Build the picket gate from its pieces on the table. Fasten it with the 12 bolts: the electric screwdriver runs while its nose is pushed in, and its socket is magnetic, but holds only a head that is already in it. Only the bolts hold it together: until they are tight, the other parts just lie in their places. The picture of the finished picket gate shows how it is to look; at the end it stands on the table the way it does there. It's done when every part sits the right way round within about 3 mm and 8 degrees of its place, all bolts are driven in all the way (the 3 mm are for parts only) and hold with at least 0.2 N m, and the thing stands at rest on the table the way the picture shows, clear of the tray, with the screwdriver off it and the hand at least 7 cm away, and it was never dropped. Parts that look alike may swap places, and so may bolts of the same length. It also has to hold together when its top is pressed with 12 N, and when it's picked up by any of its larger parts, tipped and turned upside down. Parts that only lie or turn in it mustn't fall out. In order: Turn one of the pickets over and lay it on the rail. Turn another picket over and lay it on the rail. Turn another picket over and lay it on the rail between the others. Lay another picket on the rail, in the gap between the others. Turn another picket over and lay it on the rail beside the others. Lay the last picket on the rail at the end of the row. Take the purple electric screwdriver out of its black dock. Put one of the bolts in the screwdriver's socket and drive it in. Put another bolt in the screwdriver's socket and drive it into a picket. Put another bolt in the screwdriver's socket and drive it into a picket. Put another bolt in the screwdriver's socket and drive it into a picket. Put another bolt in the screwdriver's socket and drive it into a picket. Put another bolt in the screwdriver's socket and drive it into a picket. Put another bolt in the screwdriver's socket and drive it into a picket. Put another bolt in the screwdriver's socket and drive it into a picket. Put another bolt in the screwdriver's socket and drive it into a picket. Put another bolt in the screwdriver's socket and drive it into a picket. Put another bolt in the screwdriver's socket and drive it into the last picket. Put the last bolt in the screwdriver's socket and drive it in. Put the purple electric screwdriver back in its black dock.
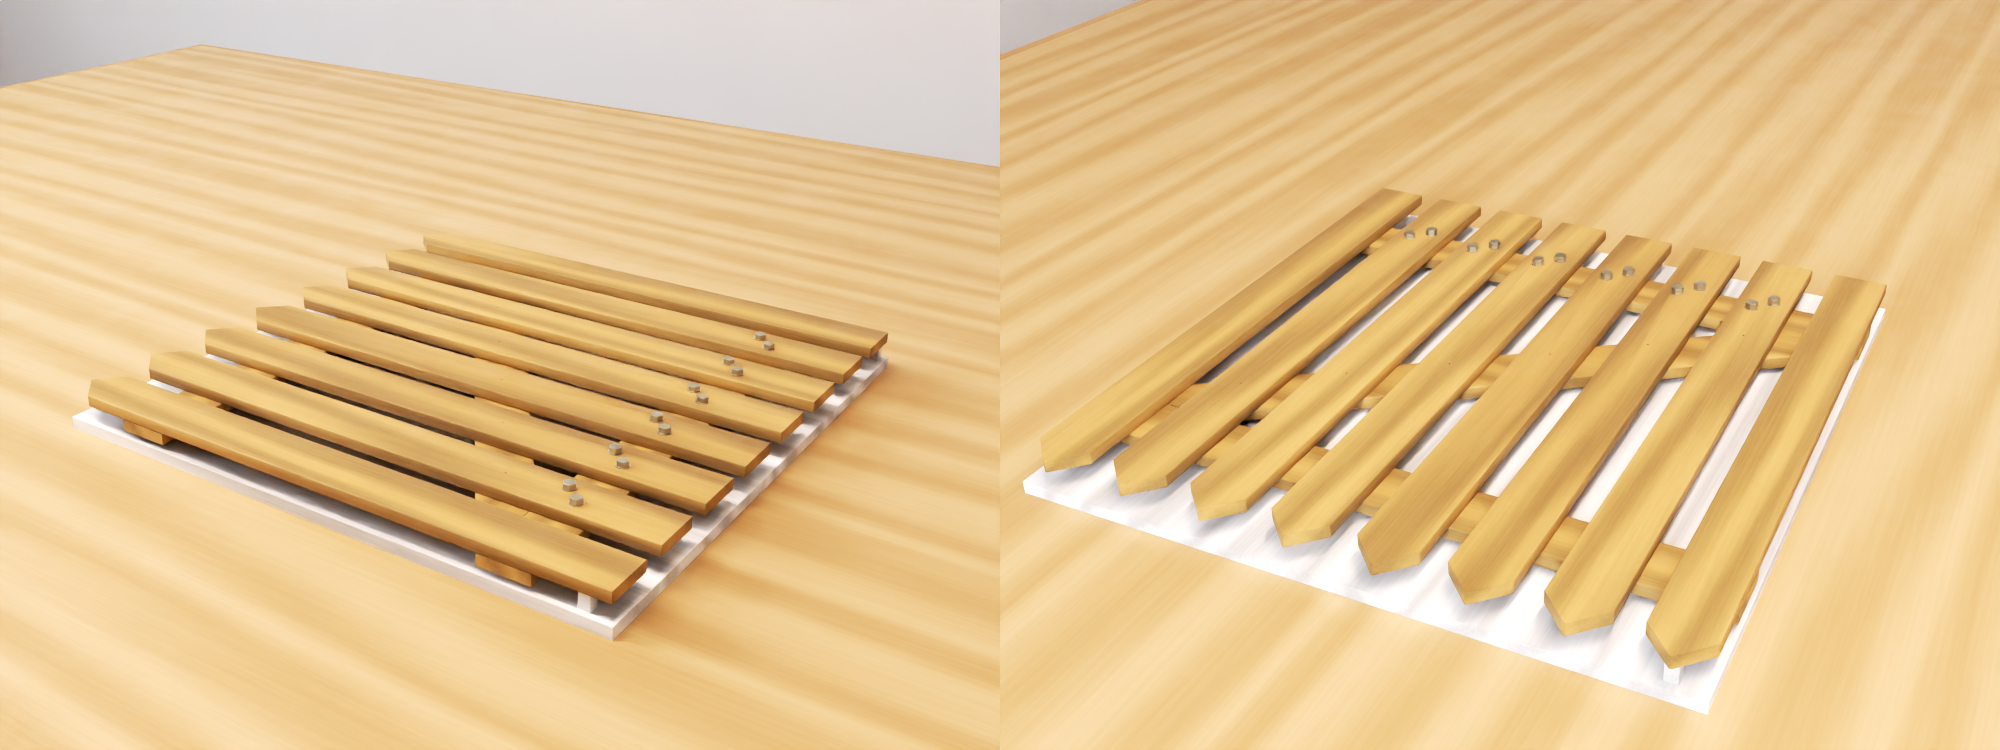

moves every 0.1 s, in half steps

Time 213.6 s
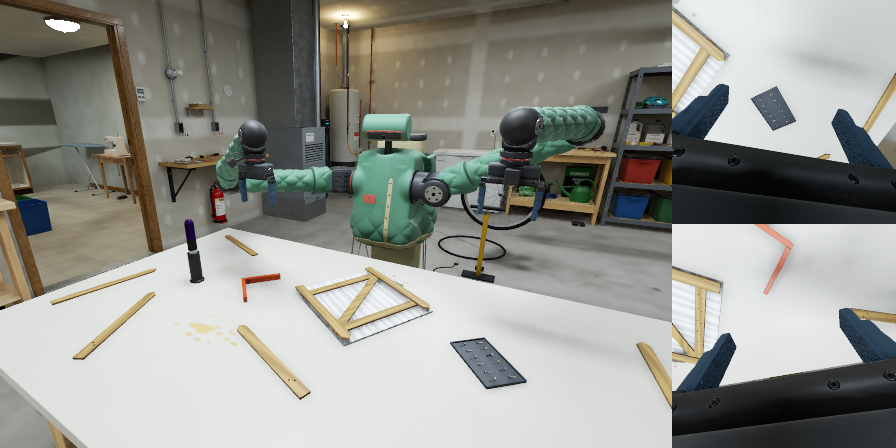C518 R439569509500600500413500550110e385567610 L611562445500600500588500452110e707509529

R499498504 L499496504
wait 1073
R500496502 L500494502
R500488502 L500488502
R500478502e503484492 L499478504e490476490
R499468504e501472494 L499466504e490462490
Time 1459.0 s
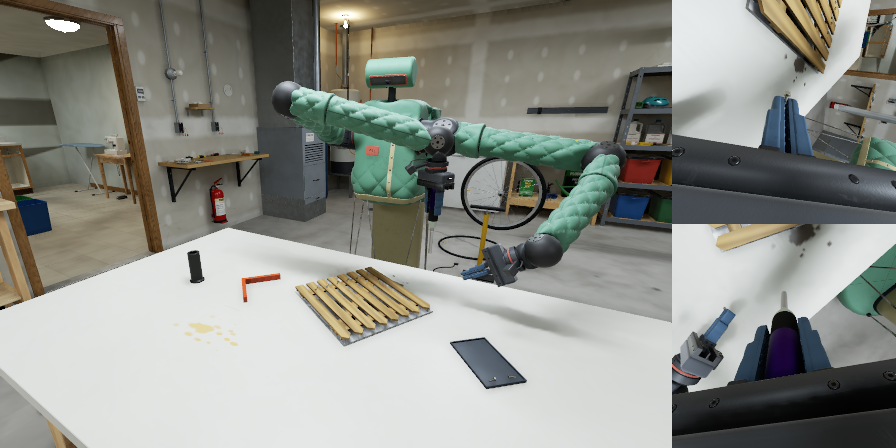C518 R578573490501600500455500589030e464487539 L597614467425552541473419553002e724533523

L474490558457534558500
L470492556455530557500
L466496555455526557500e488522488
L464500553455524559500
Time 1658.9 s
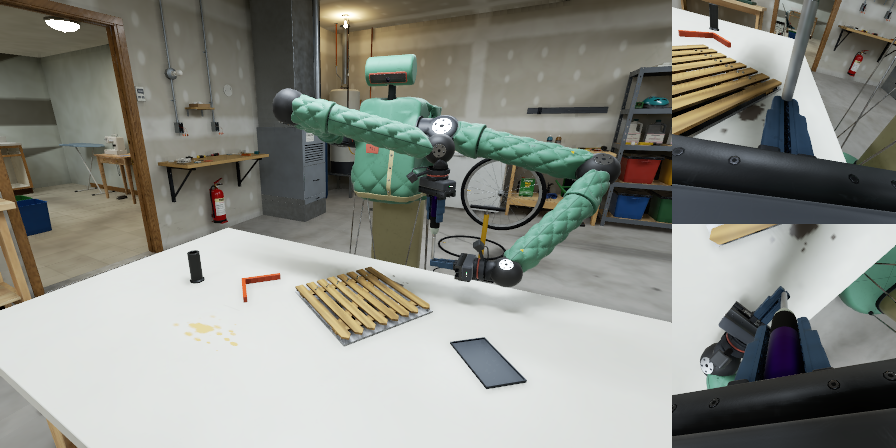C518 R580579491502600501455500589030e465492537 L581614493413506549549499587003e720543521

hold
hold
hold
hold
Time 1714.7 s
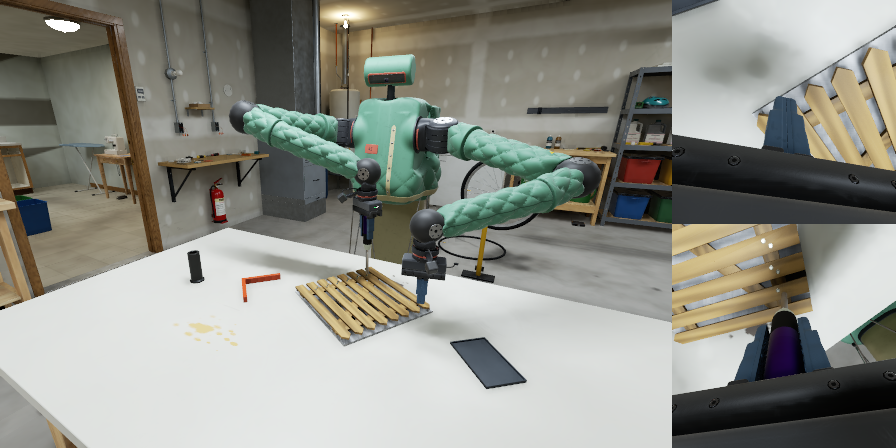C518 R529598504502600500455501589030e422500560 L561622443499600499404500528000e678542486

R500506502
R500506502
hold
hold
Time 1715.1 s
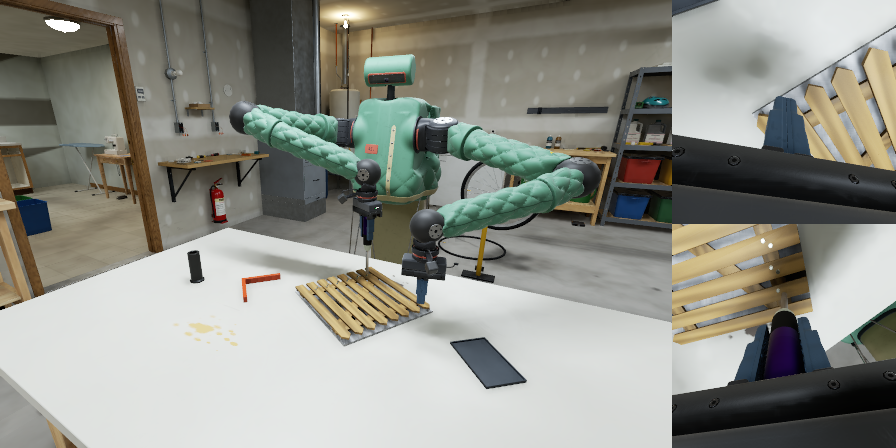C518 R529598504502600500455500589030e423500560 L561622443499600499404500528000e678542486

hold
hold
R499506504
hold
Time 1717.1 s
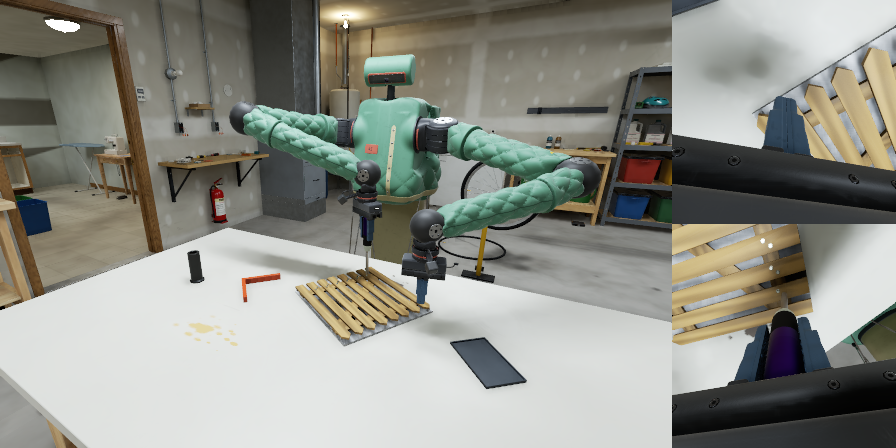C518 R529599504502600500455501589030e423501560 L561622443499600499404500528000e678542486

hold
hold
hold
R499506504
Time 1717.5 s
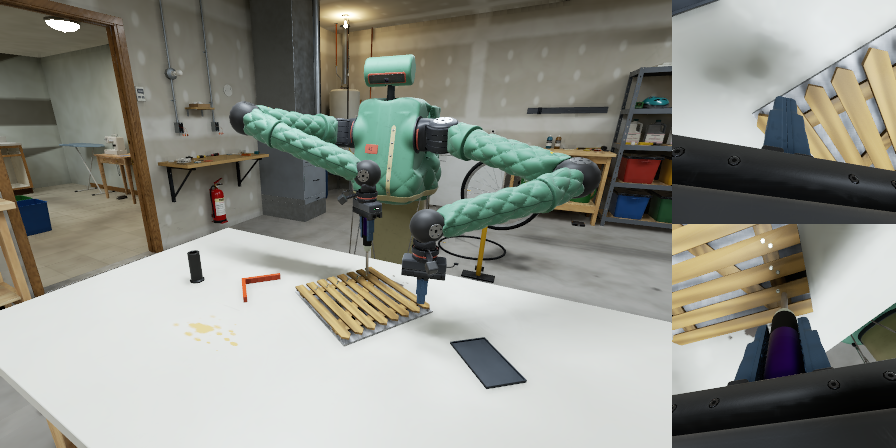C518 R529599504502600500455501589030e423501560 L561622443499600499404500528000e678542486

hold
hold
hold
hold
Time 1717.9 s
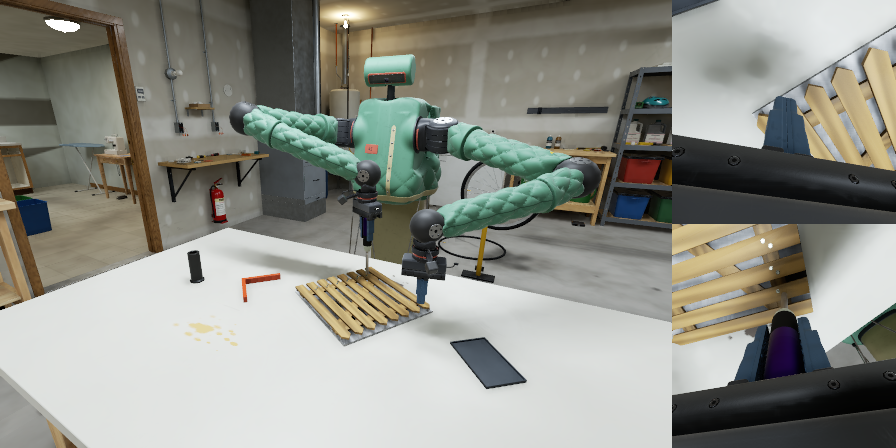C518 R529599504502600500455501589030e423501560 L561622443499600499404500528000e678542486

R499506504
hold
hold
hold
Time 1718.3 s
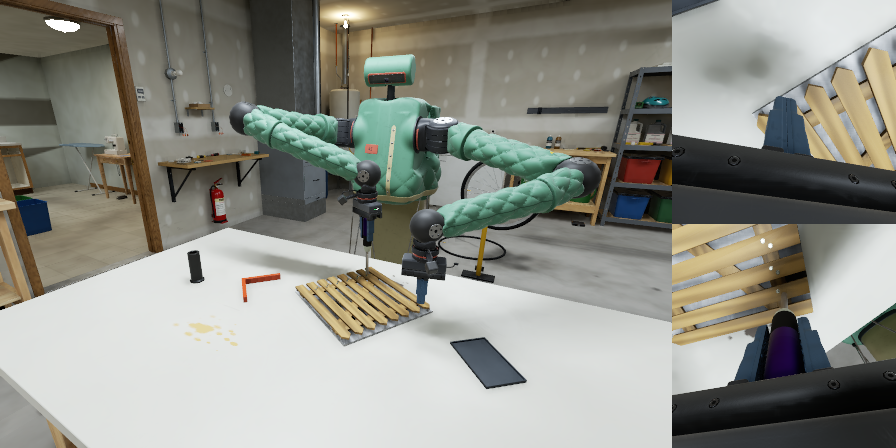C518 R529599504502600500455501589030e423501560 L561622443499600499404500528000e678542486

hold
hold
hold
hold
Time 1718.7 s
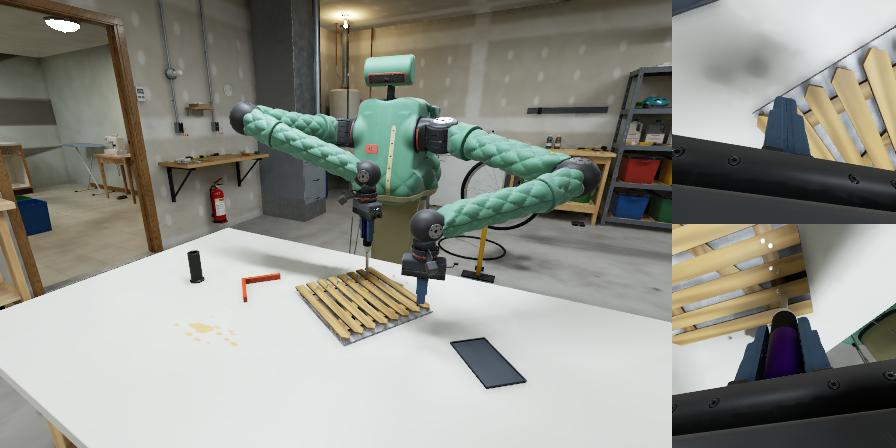C518 R529599504502600500455501589030e423501560 L561622443499600499404500528000e678542486

hold
hold
hold
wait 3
R499502504
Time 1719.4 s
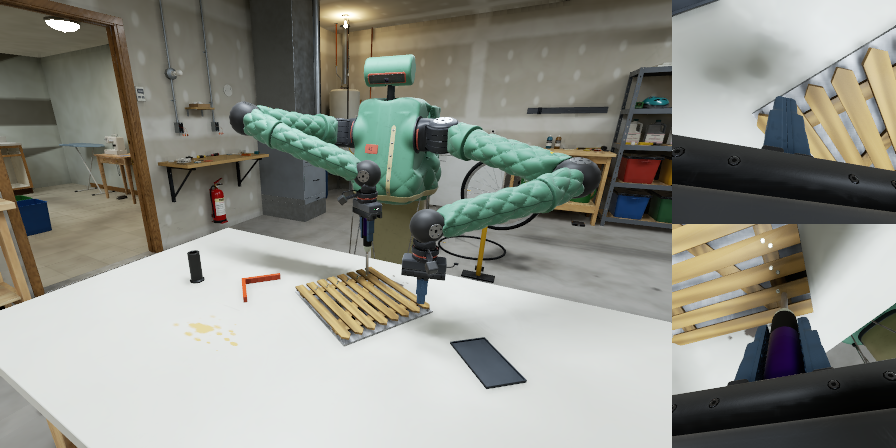C518 R529599504502600500455501589030e423501560 L561622443499600499404500528000e678542486

R499500504
R499498504
R499498504
R499498504500498500500
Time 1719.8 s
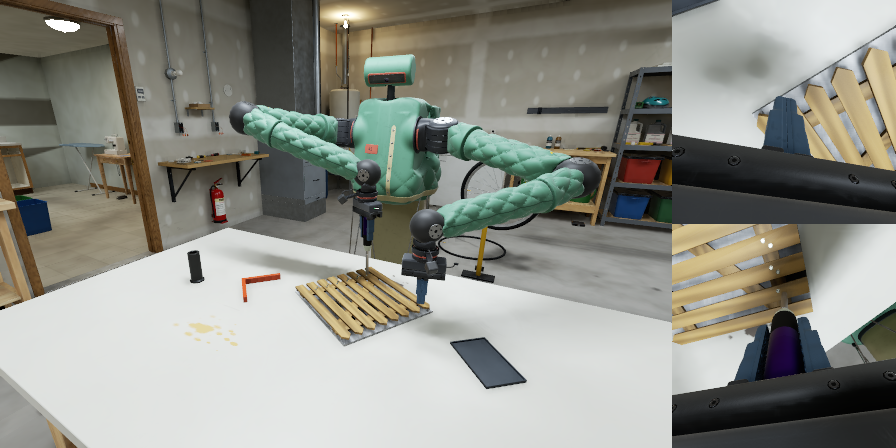C518 R529599504502600500455501589030e422501560 L560622443499600499404500528000e678542486

R499496504500496500500
R499494504500496500500
R499492504
R500488502500498500500
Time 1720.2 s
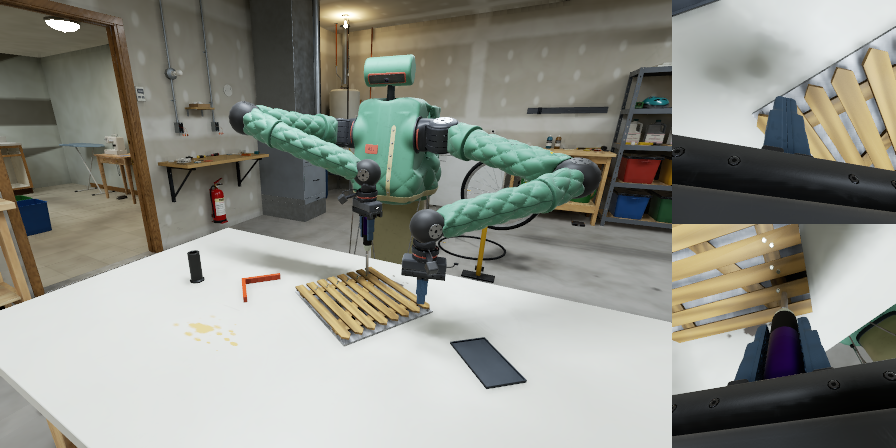C518 R529598504502600500453501588030e422500560 L560622443500600500404500528000e678542486

R500486502
R499486504500498500500
hold
hold
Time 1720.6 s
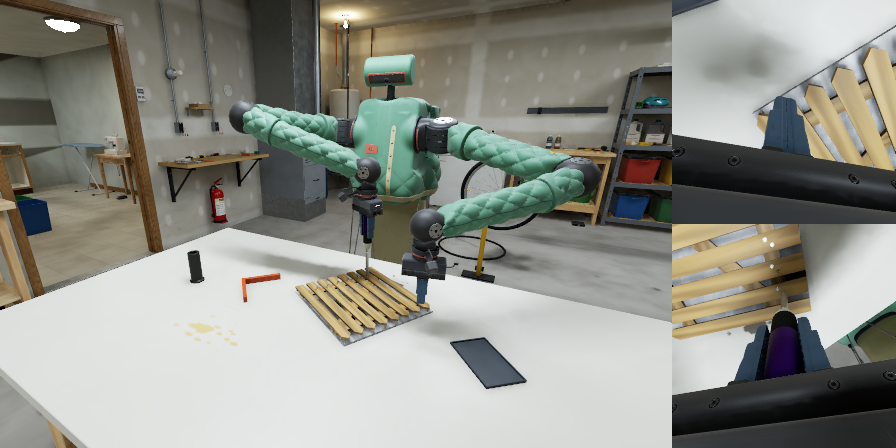C518 R529597505502600500452501588030e422500560 L561622443499600499404500528000e678542486

hold
R500496502
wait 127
R498492502
R498486500
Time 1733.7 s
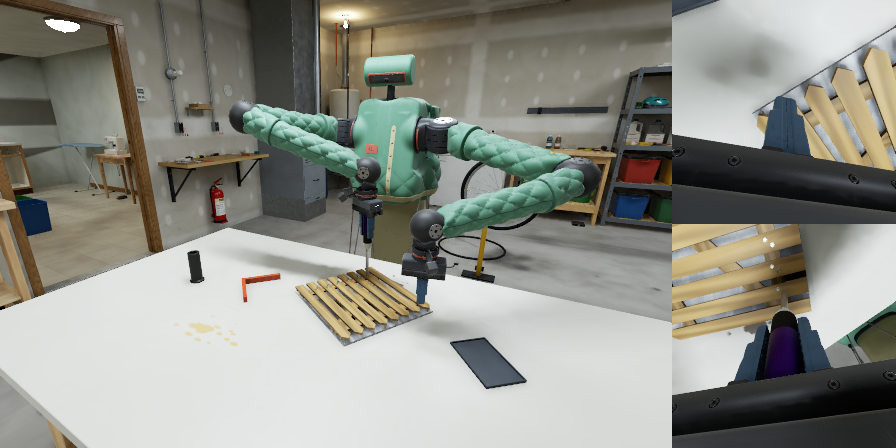C518 R529597504502600500452501588030e422500560 L561622443499600499404500528000e678542486

R496482497500502500500
R493480491500504500500
R490484488500504500500
R490490488500504500500
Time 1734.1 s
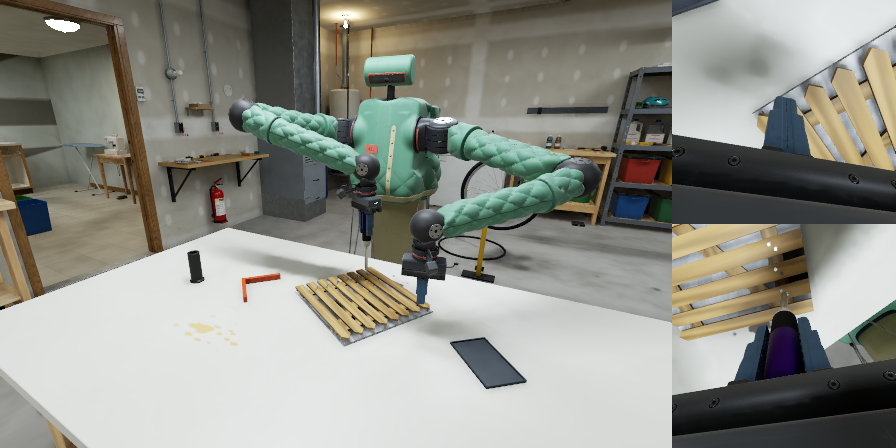C518 R528594502502600500454500589030e422498561 L561622443499600499404500528000e678542486

R493498491500504500500
R497504495
hold
hold
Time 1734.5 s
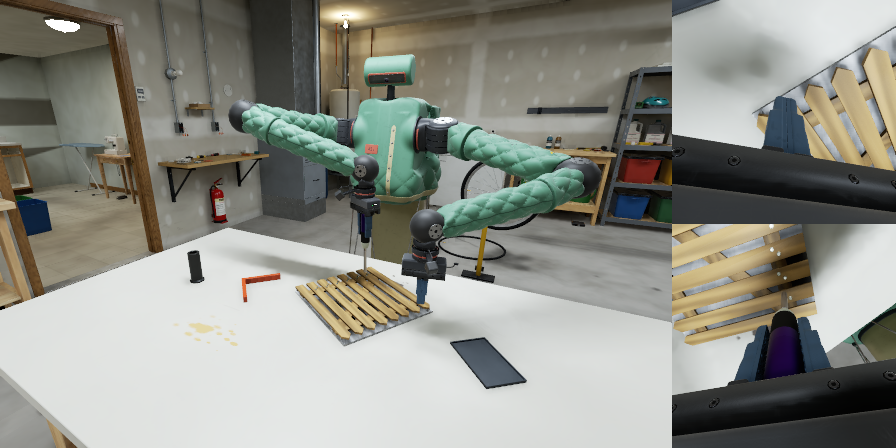C518 R527595500502600501456500590030e422499561 L560622443499600500404500528000e678542486

R499496504
hold
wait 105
R501496504
R503498505
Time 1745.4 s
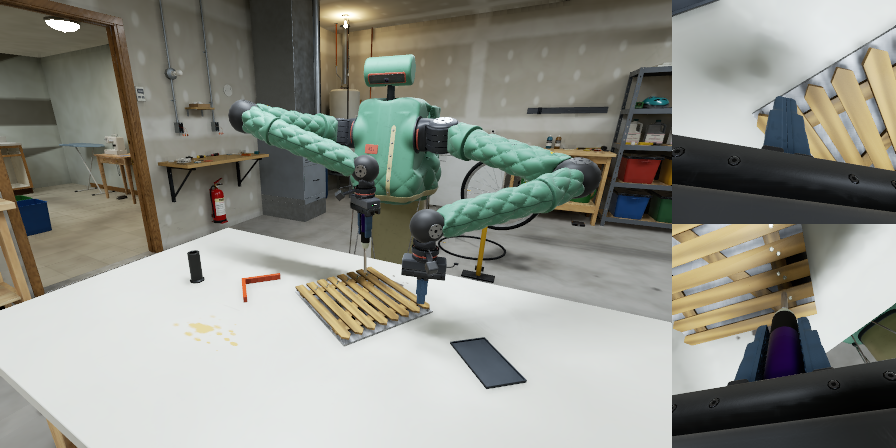C518 R527595501502600500456500590030e422499561 L560622443499600499404500528000e678542486

R505500505
R505502505
R505502505
R503502505
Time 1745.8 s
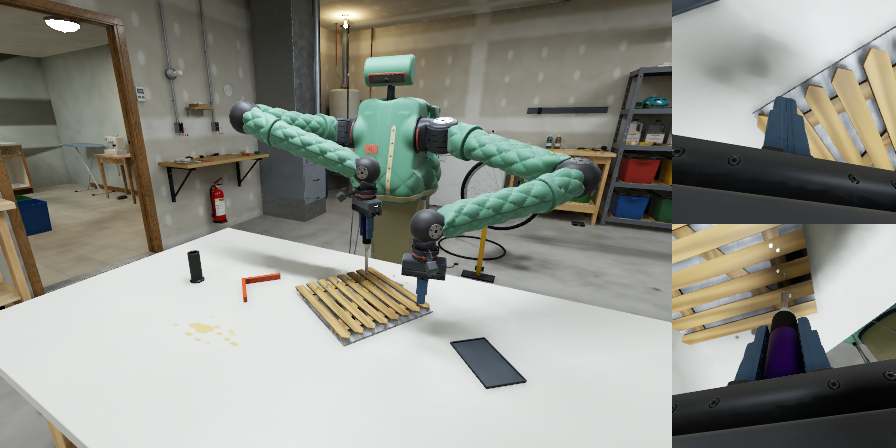C518 R528596501502600500456500590030e423500560 L561622443499600499404500528000e678542486

R501502504
R499502504
hold
R500500502
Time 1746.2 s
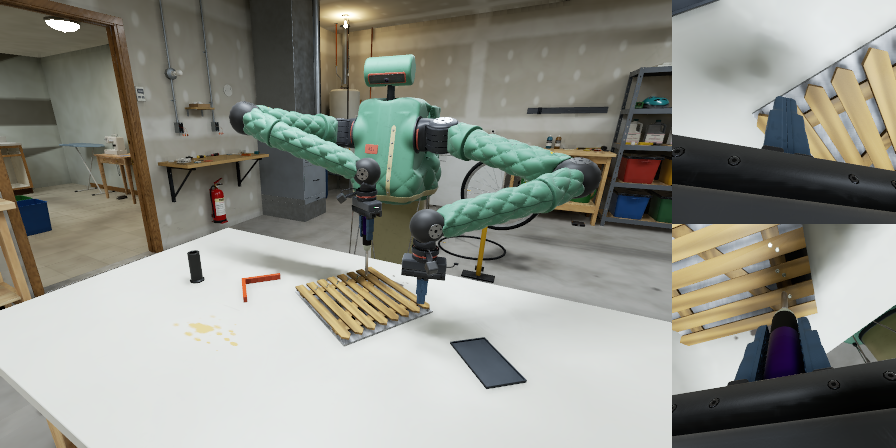C518 R528597501502600500456500590030e423501560 L560622443500600499404500528000e678542486

R500500502
R500502502
R499502504
R499502504
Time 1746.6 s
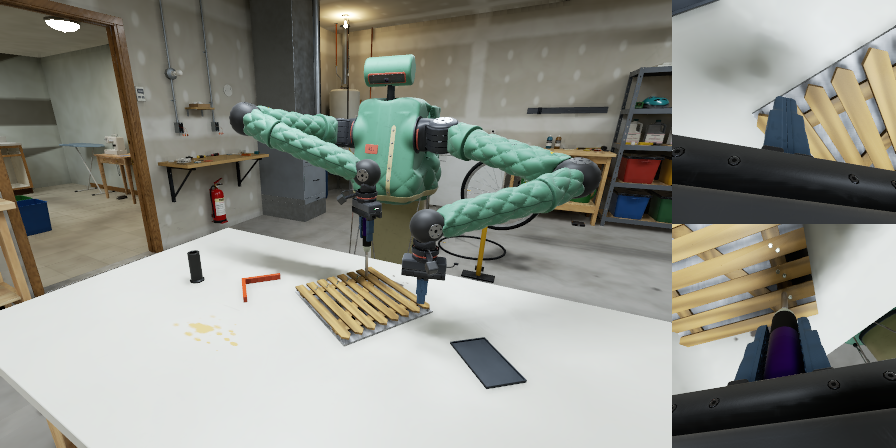C518 R528598501502600500456501590030e423501559 L561622443499600499404500528000e678542486

R499496504
hold
R500496502
hold
hold
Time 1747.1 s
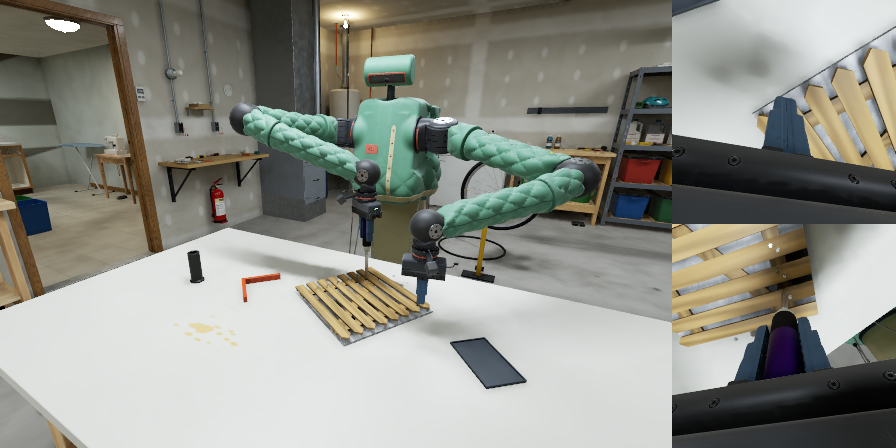C518 R528598501502600500456500590030e423501559 L560622443499600500404500528000e678542486

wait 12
R499498504
R499500504
R499504504
R499506504
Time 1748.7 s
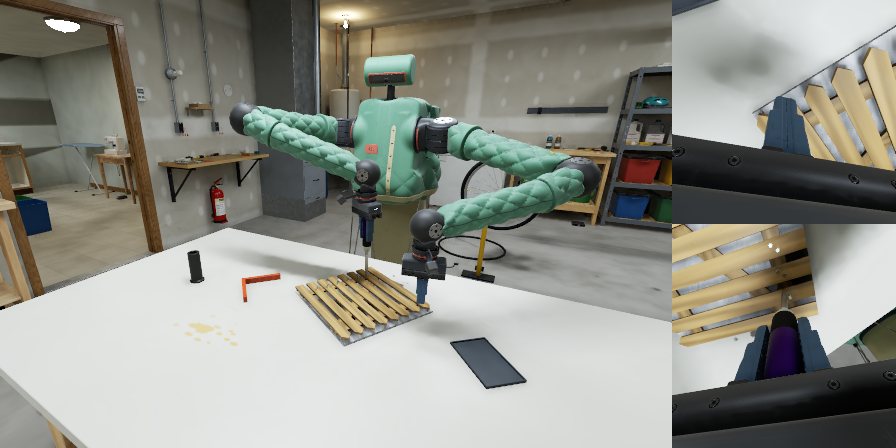C518 R528598501502600500456501590030e423501560 L561622443499600499404500528000e678542486

R499508504
R500508502
hold
hold
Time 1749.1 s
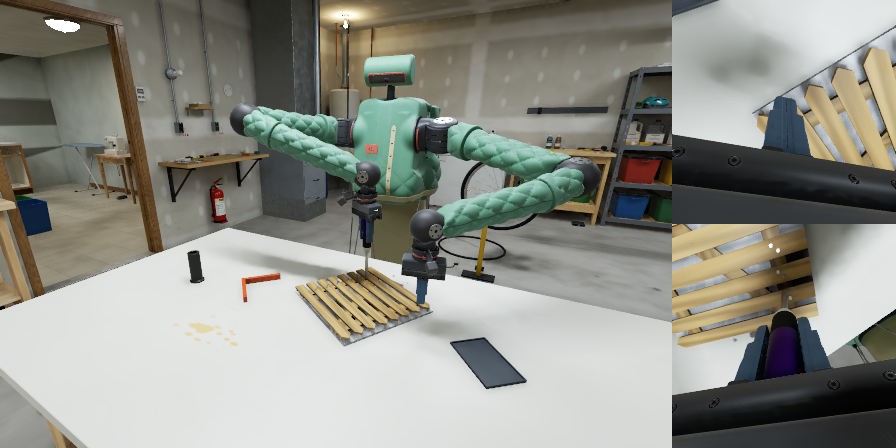C518 R528599501501600500455500589030e423502559 L561622443499600499404500528000e678542486

R499504504
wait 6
R499504504
hold
hold
hold
R499506504
hold
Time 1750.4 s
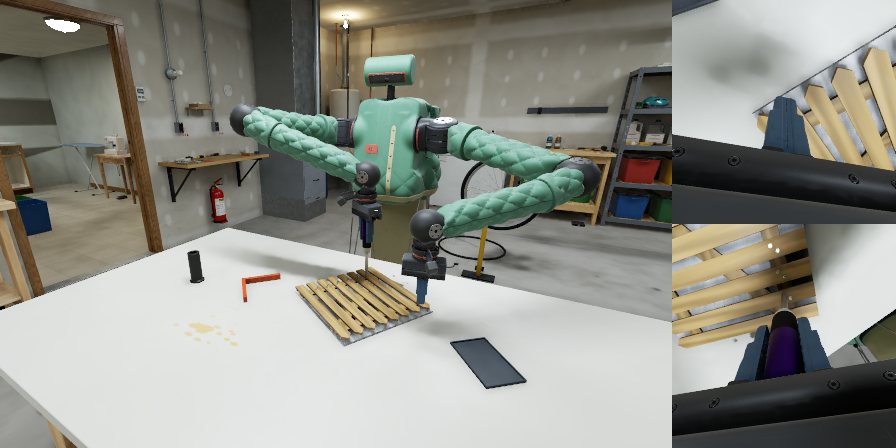C518 R528599501502600500456501590030e423502559 L561622443499600499404500528000e678542486

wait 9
R499502504
hold
R499500504
R499498504
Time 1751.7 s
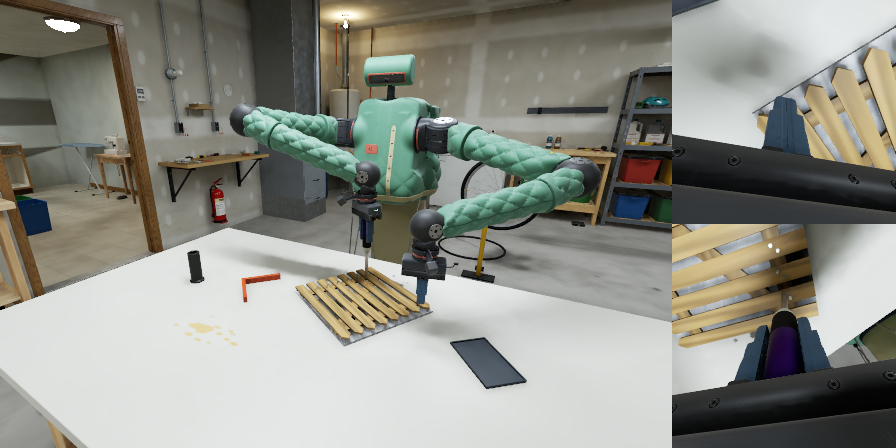C518 R528599501502600500456501590030e423502559 L561622443499600499404500528000e678542486

R499496504
hold
hold
hold
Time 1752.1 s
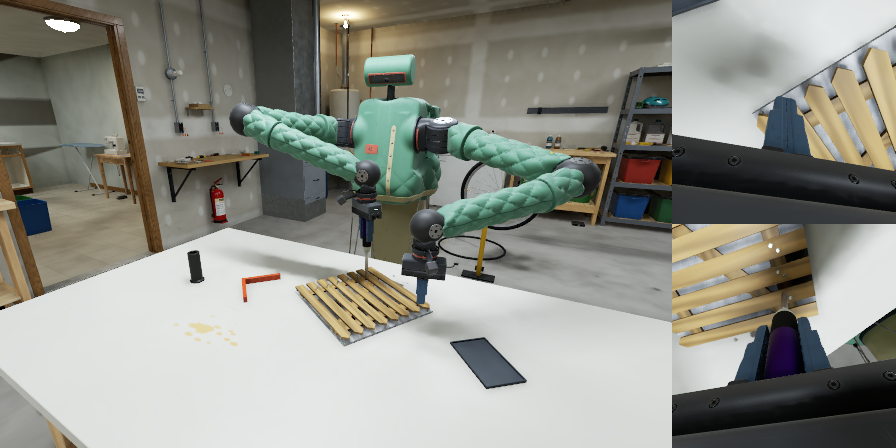C518 R528599501502600500456501590030e423502559 L561622443499600499404500528000e678542486

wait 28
R499500504500498500500
R499498504
R500496502500496500500
R500494502500496500500
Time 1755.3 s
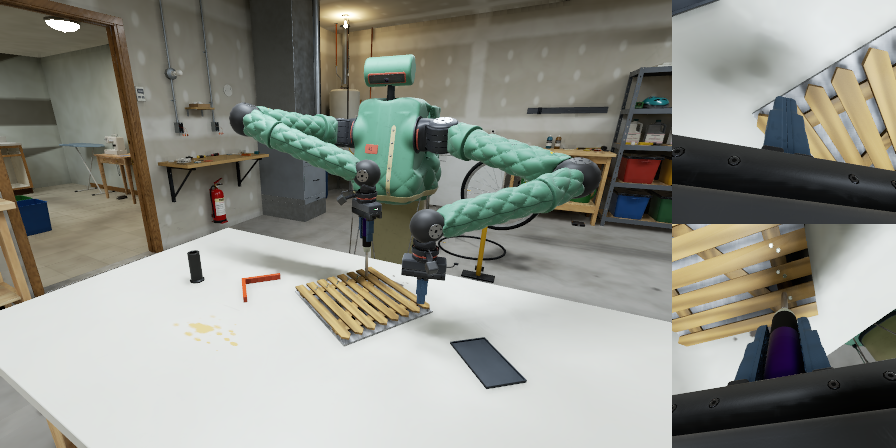C518 R528598501502600500454501589030e423502559 L561622443499600499404500528000e678542486

R499492504500496500500
R499488504
R499486504
R499486504
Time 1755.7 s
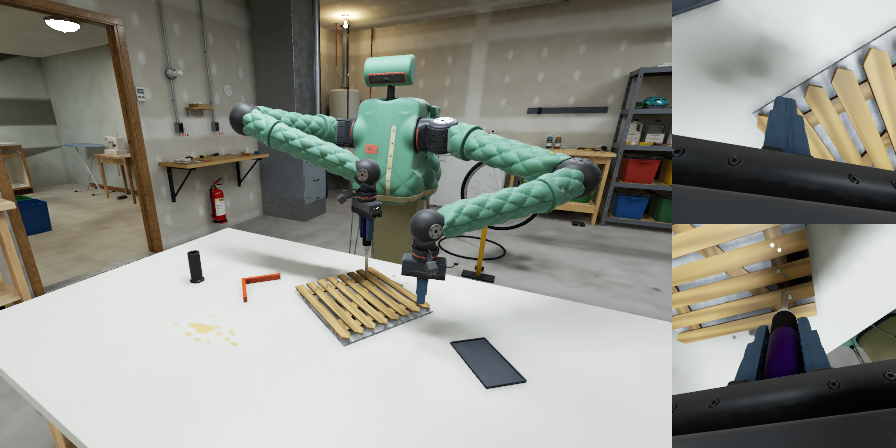C518 R528597501502600500452501588030e423501560 L560622443499600499404500528000e678542486

hold
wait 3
R500496502
hold
hold
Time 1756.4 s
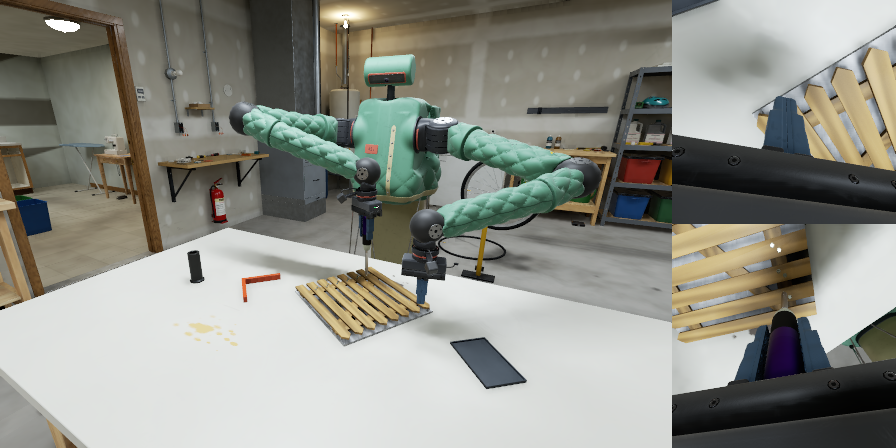C518 R528597501502600500452500588030e423501560 L561622443499600499404500528000e678542486

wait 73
L502494502
R497490504 L509488506
R493482503 L519480507
R477472502 L535466510
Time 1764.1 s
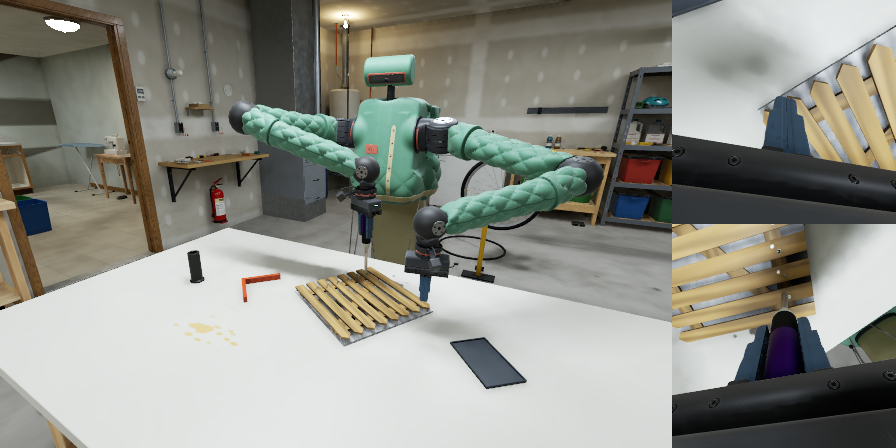C518 R527595501502600500452500588030e422500560 L563620443499600499404500528000e680541487

R459466503 L553454511
R436458505 L568444516
R418452506e453482551 L580438518
R406450506 L582440520
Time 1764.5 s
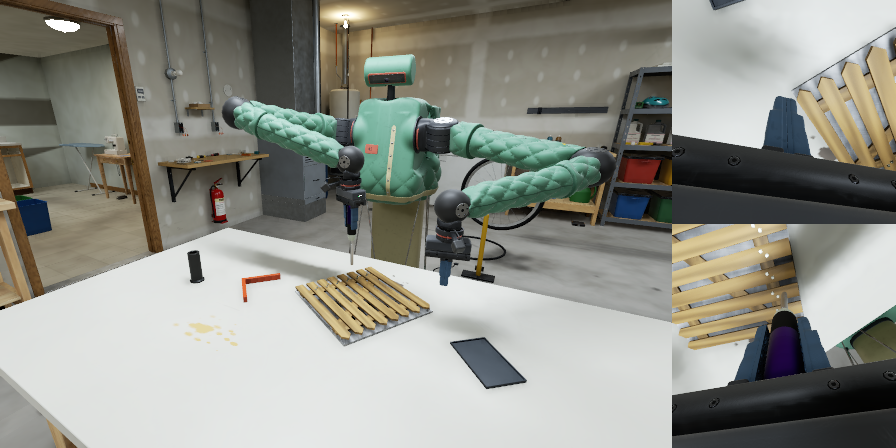C518 R513587502502600500452501588030e413496569 L578609446499600499404500528000e693536494

R398452504 L586444521
R400456503e453490559 L586454521
R396458500500502500500 L588458519
R398460503 L580466518
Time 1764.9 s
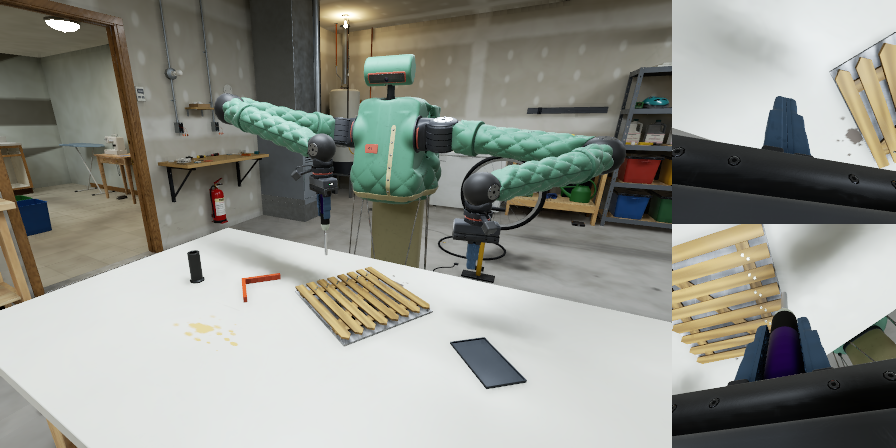C518 R491578502502600500453501588030e401492585 L597599450499600499404499528000e709529506

R397462506e463494559 L566476516
R396464504 L549484511
R396466504 L529490507
R394470504 L513496504
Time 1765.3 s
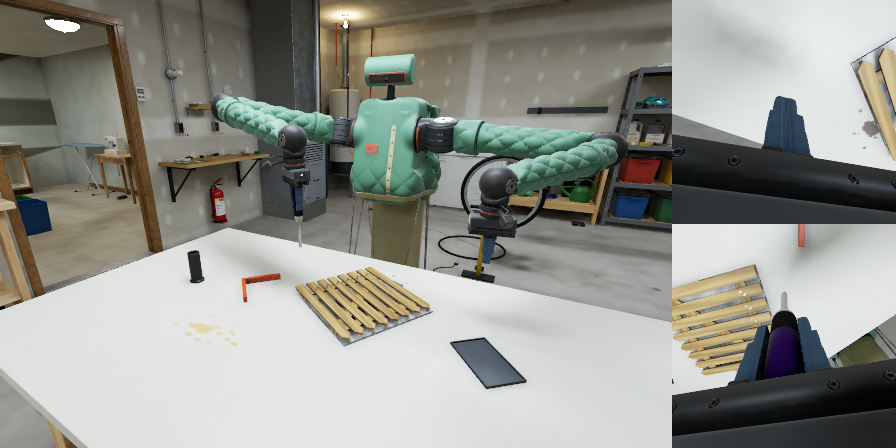C518 R469571502502600500453501588030e393491599 L606597452499600499404500528000e717526514

R392472503500502502500e475500548
R396474502
R398474503
R398478504e483508538
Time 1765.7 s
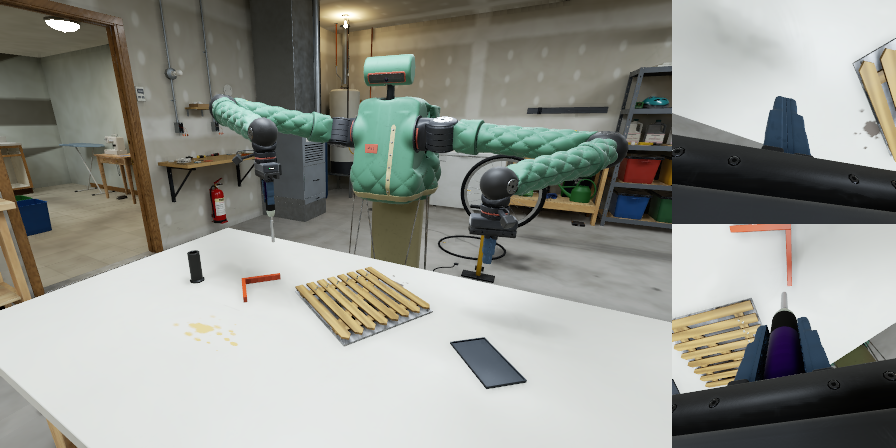C518 R447567502501600500454501589030e387491612 L606597452499600500404500528000e717526514

R393480506500502500500
R391482505
R394486504e490508525
R396488504
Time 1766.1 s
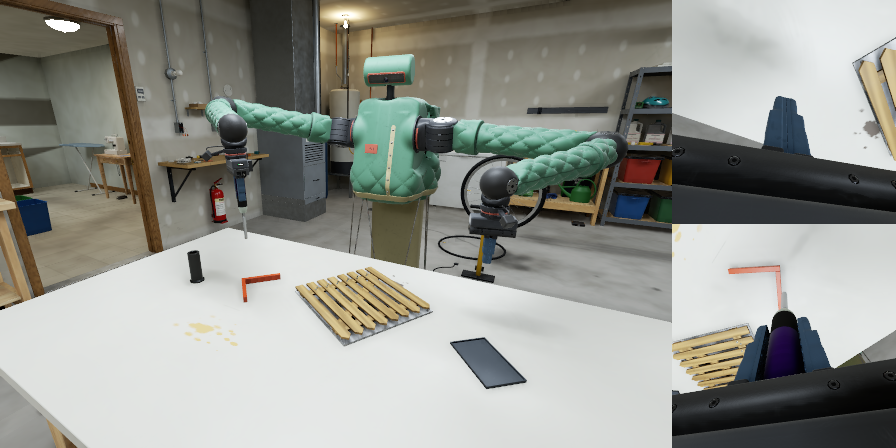C518 R423564502502600500454501589030e383492621 L606597452500600499404500528000e717526514

R391490505
R393492506
R389494505500502500500e497510508
R390496503
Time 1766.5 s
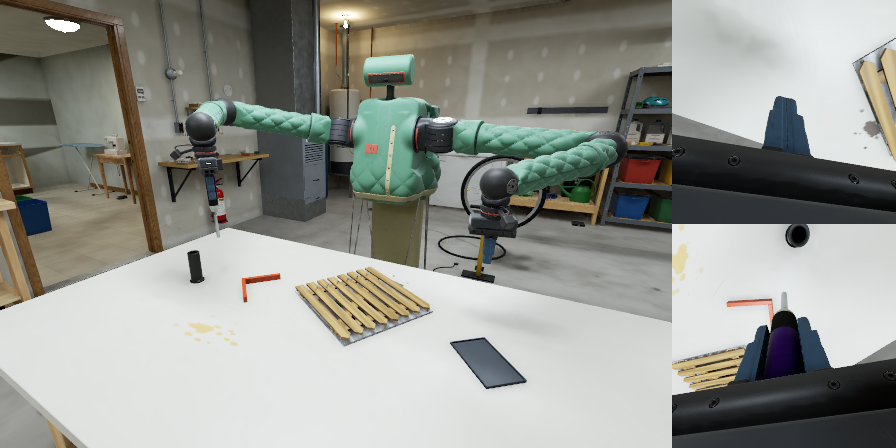C518 R400563503502600500455501589030e381494628 L606597452500600500404500528000e717526514

R396498502
R406506504
R418514506e500514490
R440520504
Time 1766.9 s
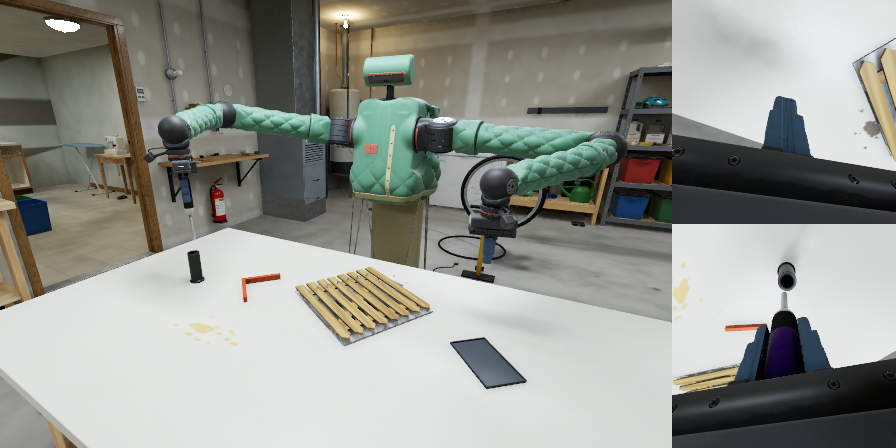C518 R381566503502600500455501589030e380497630 L606597452500600500404500528000e717526514

R465520502
R483520503
R495512503
R502504502
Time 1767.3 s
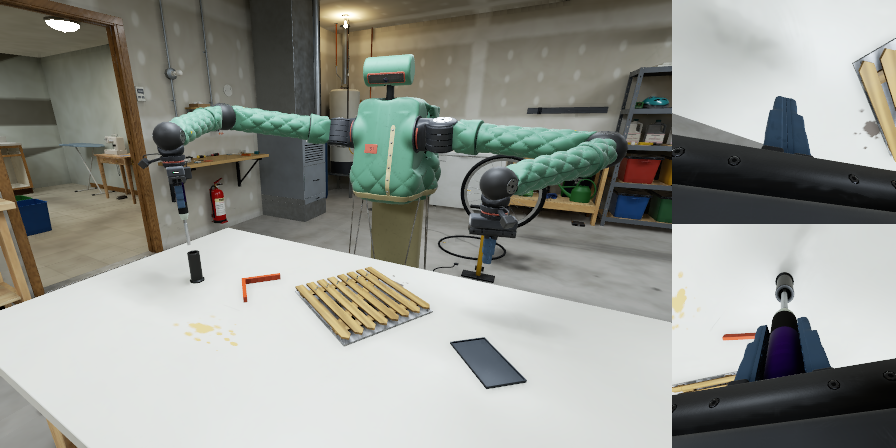C518 R378570503502600500455500589030e379499630 L606597452500600500404500528000e717526514

hold
hold
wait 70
R499498504
R501500504
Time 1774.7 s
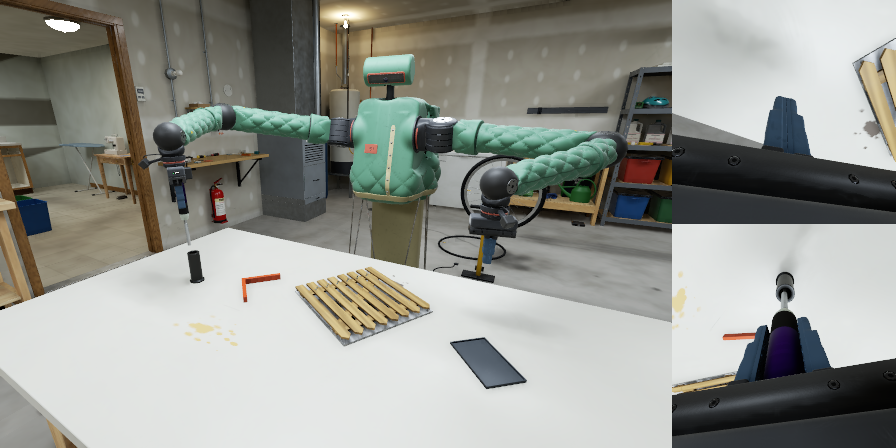C518 R378570503502600500455500589030e379499630 L606597452500600500404500528000e717526514

R503506505
R505510507
R507520507
R507530507
